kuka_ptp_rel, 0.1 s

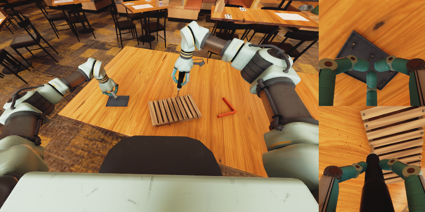R joints 90 21 -86 73 -127 113 45, 586 -109 178, -2 3 -100, -87 50 3, 22, tips 0 -17 146, 20 11 146, -15 8 147. L joints 67 45 -70 79 -138 98 -20, 587 323 46, 12 -5 -99, 92 -37 13, 12, tips 0 14 132, 12 -7 133, -12 -7 133. Torso joints 333. Base. Camera 100 3 598, 58 1 -81, 2 -100 0

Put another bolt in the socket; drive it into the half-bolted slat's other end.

R: GRIP(6.9)
L: GRIP(11.8)
